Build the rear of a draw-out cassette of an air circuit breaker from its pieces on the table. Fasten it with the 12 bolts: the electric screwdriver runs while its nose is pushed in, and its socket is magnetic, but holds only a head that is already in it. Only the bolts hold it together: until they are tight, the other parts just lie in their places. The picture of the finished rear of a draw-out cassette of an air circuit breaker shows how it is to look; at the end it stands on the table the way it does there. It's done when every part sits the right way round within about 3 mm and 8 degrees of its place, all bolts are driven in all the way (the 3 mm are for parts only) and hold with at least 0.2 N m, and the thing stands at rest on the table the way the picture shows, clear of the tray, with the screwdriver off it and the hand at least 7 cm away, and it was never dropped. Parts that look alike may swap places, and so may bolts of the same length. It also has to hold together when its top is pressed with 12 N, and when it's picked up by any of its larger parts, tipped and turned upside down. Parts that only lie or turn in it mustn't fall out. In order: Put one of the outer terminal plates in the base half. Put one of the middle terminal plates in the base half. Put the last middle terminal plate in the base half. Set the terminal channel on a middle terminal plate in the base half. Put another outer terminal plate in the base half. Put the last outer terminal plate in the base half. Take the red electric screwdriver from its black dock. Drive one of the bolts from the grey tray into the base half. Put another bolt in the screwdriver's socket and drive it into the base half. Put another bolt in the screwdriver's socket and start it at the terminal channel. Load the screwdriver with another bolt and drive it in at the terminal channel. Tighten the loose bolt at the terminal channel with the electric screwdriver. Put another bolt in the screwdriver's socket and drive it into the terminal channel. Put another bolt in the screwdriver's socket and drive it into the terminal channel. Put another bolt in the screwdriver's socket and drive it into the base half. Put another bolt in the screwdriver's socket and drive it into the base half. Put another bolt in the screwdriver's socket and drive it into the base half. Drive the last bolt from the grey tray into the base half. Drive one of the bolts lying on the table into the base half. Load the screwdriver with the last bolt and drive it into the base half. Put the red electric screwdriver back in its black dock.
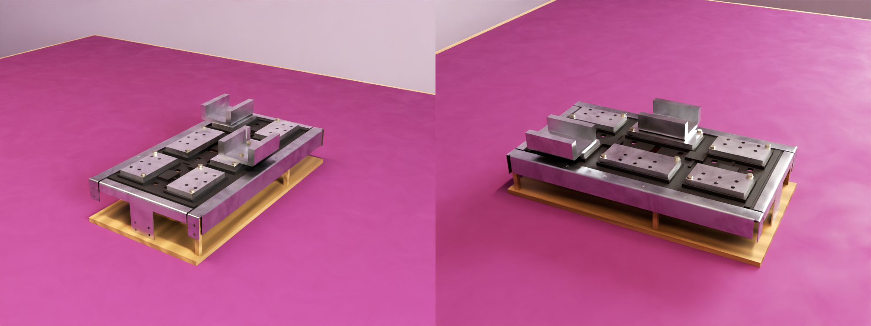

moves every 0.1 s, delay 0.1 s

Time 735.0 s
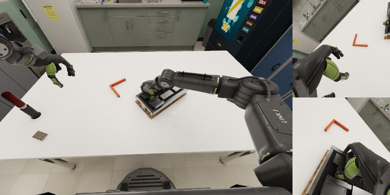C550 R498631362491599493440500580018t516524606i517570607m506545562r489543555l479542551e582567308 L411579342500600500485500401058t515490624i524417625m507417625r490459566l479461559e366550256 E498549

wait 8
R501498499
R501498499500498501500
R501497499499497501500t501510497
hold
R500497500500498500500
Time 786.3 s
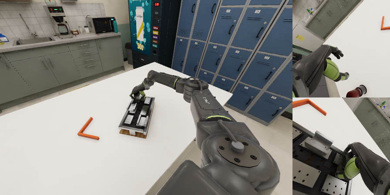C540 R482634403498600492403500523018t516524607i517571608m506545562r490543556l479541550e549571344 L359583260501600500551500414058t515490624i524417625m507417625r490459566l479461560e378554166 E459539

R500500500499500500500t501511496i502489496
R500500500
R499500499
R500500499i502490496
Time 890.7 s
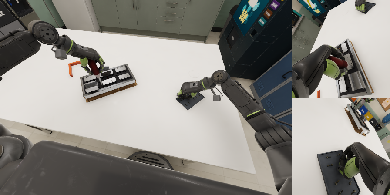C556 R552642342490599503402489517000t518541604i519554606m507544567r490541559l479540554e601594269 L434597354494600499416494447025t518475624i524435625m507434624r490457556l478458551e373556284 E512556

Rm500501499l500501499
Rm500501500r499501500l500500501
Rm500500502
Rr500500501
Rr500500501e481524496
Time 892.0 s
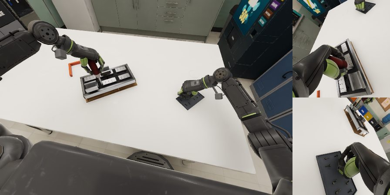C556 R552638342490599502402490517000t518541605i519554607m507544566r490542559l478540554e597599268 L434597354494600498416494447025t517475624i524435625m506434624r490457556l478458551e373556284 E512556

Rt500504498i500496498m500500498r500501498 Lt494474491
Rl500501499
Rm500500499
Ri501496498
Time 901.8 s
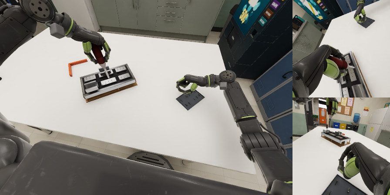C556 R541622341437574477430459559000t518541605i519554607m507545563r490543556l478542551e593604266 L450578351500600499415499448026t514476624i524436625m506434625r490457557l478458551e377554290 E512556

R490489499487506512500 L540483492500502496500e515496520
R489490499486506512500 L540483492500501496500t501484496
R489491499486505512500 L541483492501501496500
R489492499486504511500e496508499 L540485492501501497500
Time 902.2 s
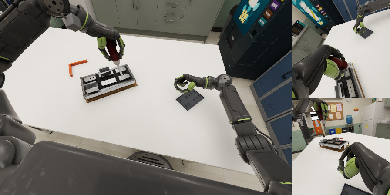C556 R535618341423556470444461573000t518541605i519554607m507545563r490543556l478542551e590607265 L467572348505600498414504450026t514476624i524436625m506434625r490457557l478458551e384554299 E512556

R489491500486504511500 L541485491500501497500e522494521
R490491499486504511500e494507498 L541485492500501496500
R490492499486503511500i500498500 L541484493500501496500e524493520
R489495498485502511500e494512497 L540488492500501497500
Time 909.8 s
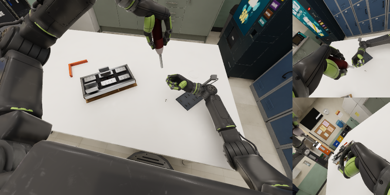C556 R522608341408493462462492592000t518543605i519553608m507545563r490543556l478542551e581614261 L506555343516599498412514455026t515476624i524436625m506434625r490457557l478458551e411547319 E512556

L452508511500500506500
L451510512500500506500t500484496e472503483
Re500499501 L451510511500500506500
L452509511501500506500
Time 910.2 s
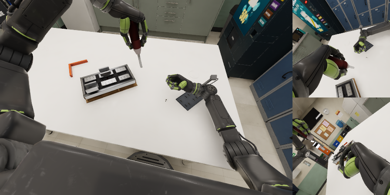C556 R522608341408493462462493592000t518543605i519553608m507545563r490543556l478542551e581614261 L485560348508600498411506455026t515476624i524436625m506434625r490457557l478458551e399549313 E512556

L453510510500500507500t501484496i499508498
L457507509500500507500
L463506508500500506500e486499487
L475503506501500504500
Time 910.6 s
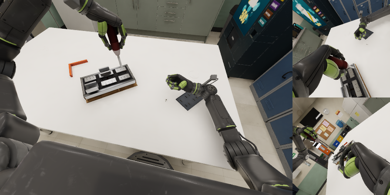C556 R522608341408494462462493592000t518543605i519553608m507545563r490543556l478542551e582614262 L465564353499600499411498455026t514476624i524436625m506434625r490457557l478458551e390551305 E512556

L486501503
L495500501500500502500
L499498500
L501497499
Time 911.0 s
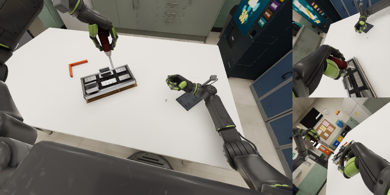C556 R522608341408493462462493592000t518543605i519553608m507545563r490543556l478542551e582614262 L457566356495600499411495455026t514476624i524436625m506434625r490457557l478458551e388551303 E512556

hold
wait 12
Lt502484496
hold
hold
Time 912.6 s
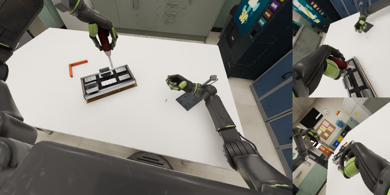C556 R522608341408493462462493592000t518543605i519553608m507545563r490543556l478542551e582614261 L456566356494600499411495455026t515476624i524436625m506434625r490457557l478458551e388551303 E512556

Lt501484496
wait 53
R501498499m500500501r500500501l501499501 Lt500484496
R503498498500500498500t500501500i500499499m500499505r500499502l500500502
R508498497500500491500t500494501i499504500m500500506r500499505l501497505
R514498495499501481500t500496501i499503500m500498508r500498508l500498504 Lt501484496
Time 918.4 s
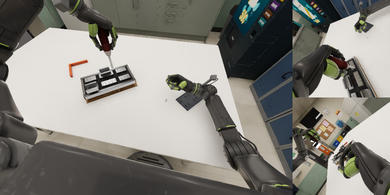C556 R523608341408494462462493592000t518543605i519553608m507545564r490543557l478542552e582614261 L456566356494600499411495455026t515476624i524436626m506434625r490457557l478458551e388551303 E512556

R523500493499503470500t500492501i499507500m500498505l500499503
R529506491499504460500t500497500i500503500m500499504l500500502
R534511490499507456500t500494501i499506500r500500502
R536516488500510455500t500497500i500501500m499501502l500500502
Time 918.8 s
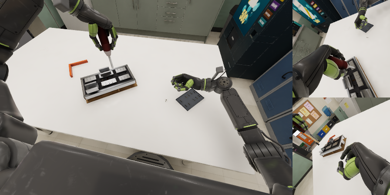C556 R531611338412532465466510594000t518536606i518559608m507542572r490541565l478540556e598605259 L456566356494600499411495455026t515476624i524436626m506434625r490457557l478458551e388551303 E512556

R536521487502512455500t500496500i500503500
R535526487504514455500i500502500l500500502
R533529488506517457500
R530530489508518459500l501499501
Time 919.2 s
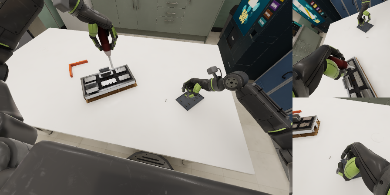C556 R548622334447582479496522597005t518532606i518562608m506543574r490541566l478540558e613591254 L456566356494600499411495455026t515476624i524436626m506434625r490457557l478458551e387551303 E512556

R524527490509516465500
R517522493509513472500
R510515496506509482500
R505509497503504491500
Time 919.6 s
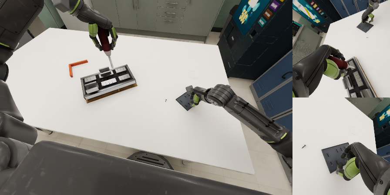C556 R560634331491600498526504596006t518532606i518563608m506543574r490541566l479539559e612593253 L456566356494600499411495455026t515476624i524436626m506434625r490457557l478458551e388551303 E512556

hold
hold
R500500499 Lm499507498
hold
hold
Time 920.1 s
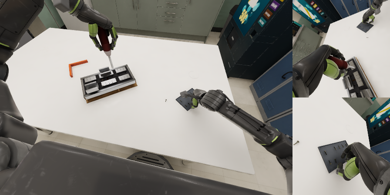C556 R562637330499600501530499595006t518532606i518563608m506543574r490541566l479539559e611594253 L456566356494600499411495455026t515476624i524436626m506434625r490457557l478458551e388551303 E512556

Li499509497m500507498
hold
hold
hold
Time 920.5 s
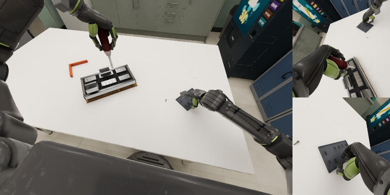C556 R562637330499600501530499595006t518532606i518563608m506543574r490541566l479539559e611594253 L456566356494600499411495455026t515476624i525436625m506434625r490457557l478458551e388551303 E512556

Li498508498
hold
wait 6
R500500499500501500500
R499502499500502500500
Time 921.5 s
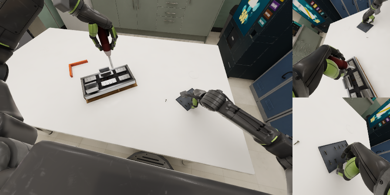C556 R562637330499600501530499595006t518532606i518563608m506543574r490541566l479539559e611594253 L456566356494600499411495455026t515476624i524436626m506434625r490457557l478458551e388551303 E512556

R497504500500502499500
R495507500501503499500
R494510500501504500500
R496510500500504500500
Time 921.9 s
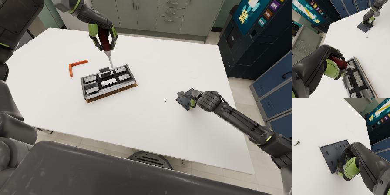C556 R560640331500600502534499594006t518532606i518563608m506543574r490541566l479539559e609596254 L456566356494600499411495455026t515476624i524436626m506434625r490457557l478458551e388551303 E512556

R499507500
R499504499501501500500
hold
hold
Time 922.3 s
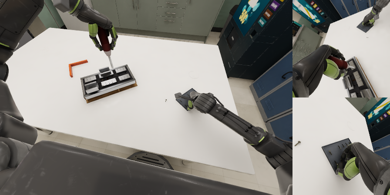C556 R559643331500600502537498593006t518532606i518563608m506543574r490541566l479539559e607599255 L456566356494600499411495455026t515476624i524436626m506434625r490457557l478458551e388551303 E512556

R501500499 Lm500507497
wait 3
Rt500501500i500499500
R501500499t500503499i500497499m500500499r500500499l500500499
R501501499t500506498i500495498m501500497r500500497l500500497
Rt501506498i501494498l501500497
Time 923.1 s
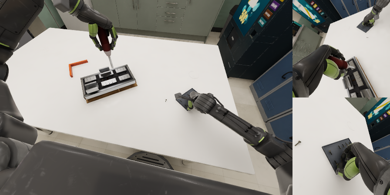C556 R559643331500600502537498593005t518532606i518562607m506543574r490541566l479539559e607599255 L456566356494600499411495455026t515476624i524436626m506434625r490457557l478458551e388551303 E512556

Rt500499501i500501501m500500499r500499500l501500500
R501501499m500500502r500500502l500500502
R501499499r500500502
Rt499496502m500500502r500500502
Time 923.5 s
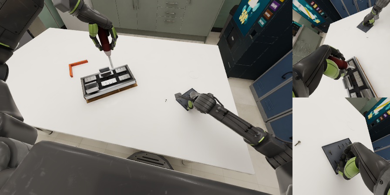C556 R559643331500600502537498593001t518535605i518560607m506543572r490540564l479539558e607599255 L456566356494600499411495455026t515476624i524436626m506434625r490457557l478458551e388551303 E512556

Rm500500502r500500501l500500501
hold
R500500499t499498501
Rt499499500i500499500
Rt500501499i500498499m500500499
R500501499t500504498i500496498m500500498r500500498l500500498
Rt501507497i501494497m500500497r500500497l501500497
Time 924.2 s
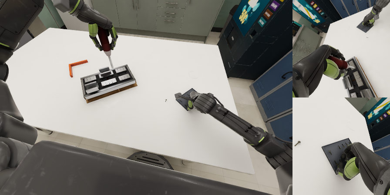C556 R559643331500600502537498593004t517532606i518561608m507543574r490540566l479539559e607599255 L456566356494600499411495455026t515476624i524436626m506434625r490457557l478458551e388551303 E512556

Rm500500497
R501501499m500500497r500500497l501501497
Rt499496503i499503503m500500503r500500502l500500503
Rt499496502i499502502l500500503
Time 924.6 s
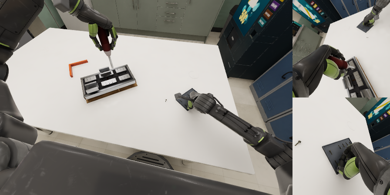C556 R559643331500600502537498593000t518539603i519555605m507543571r490540563l479539556e607599255 L456566356494600499411495455026t515476624i524436626m506434625r490457557l478458551e388551303 E512556

R501500499t500499501i500500501m500501501r500500501l500500502
R501502499t500502499i500497499m500500497r500500497l500500497
Ri500497500l501500497
R501501498t500503499i500496500m500500497r500500497
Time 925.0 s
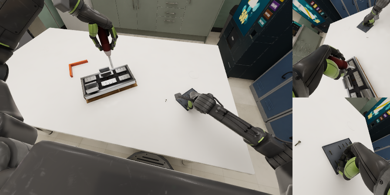C556 R559643331500600502537498593000t518537605i519555606m507544572r490540564l479539558e607599255 L456566356494600499411495455026t515476624i524436626m506434625r490457557l478458551e388551303 E512556

Rt500503499i500497500m500500497r500500497l501501498
R500501498t500503499m500500497l500500498
Rt500504499i500497499m500500497r500500497l500500498
Rm500500497r500501497l500500498
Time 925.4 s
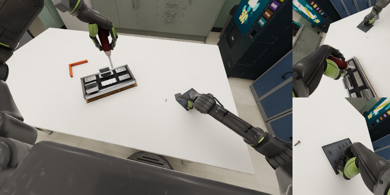C556 R559643331500600502537498593000t518539604i519553606m507543568r490540560l479540555e607599254 L456566356494600499411495455026t515476624i524436626m506434625r490457557l478458551e388551303 E512556

Rm500500497l500501498
Rm500500497l500501498
Rm500501498r499501498
Rl500501499 Li498509497
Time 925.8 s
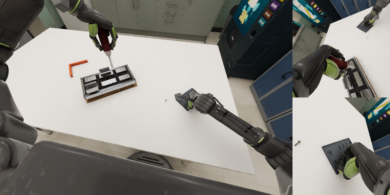C556 R559643331500600502537498593000t518539604i519553606m507543564r491541557l479540552e607599254 L456566356494600499411495455026t515476624i524436626m506434625r490457557l478458551e388551303 E512556

Rm500501499r499501499
Ri500496499m500501499r500502499l500501499
hold
R500500498
R500498498
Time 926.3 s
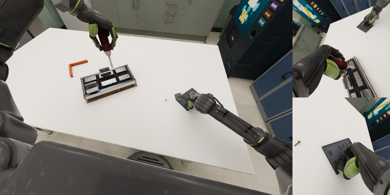C556 R559643331500600502537498593000t518539605i519553606m507545563r490543556l478542551e607599254 L456566356494600499411495455026t514476624i523436625m506435625r490457556l478458551e388551303 E512556

R501495498i501496499
R501490498t500503500
R501488499m500500501r500500501l500500501
R500490499t500503499
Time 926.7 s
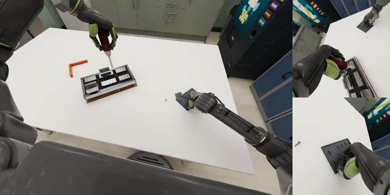C556 R559640331500600502537498593000t518540605i520552607m507545563r490543556l478542551e607598254 L456566356494600499411495455026t514476624i523436625m506435625r490457556l478458551e388551303 E512556

R500494499
Rm500500501
Rm500499502r500499501l501499501
hold
Rr500499502
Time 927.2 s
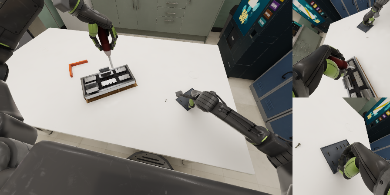C556 R559639331500600502537498593000t518540605i520552607m507544565r490542557l478541552e608598255 L456566356494600499411495455026t514476624i523436625m506435625r490457556l478458551e388551303 E512556

Rl500500501
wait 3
Rt501503499m500500501 Lt500484496
hold
hold
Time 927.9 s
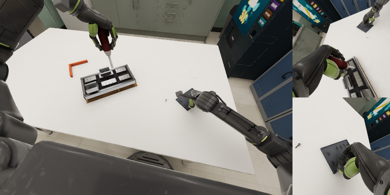C556 R559639331500600502537498593000t518540605i520552607m507544565r490542559l478541553e608598255 L456566356494600499411495455026t514476624i523436625m506435625r490457556l478458551e388551303 E512556

hold
Lt501484496
hold
R500498499 L501497498
R499496500499499501500i500496497 L502496498
R498494500499499503500 L504495498
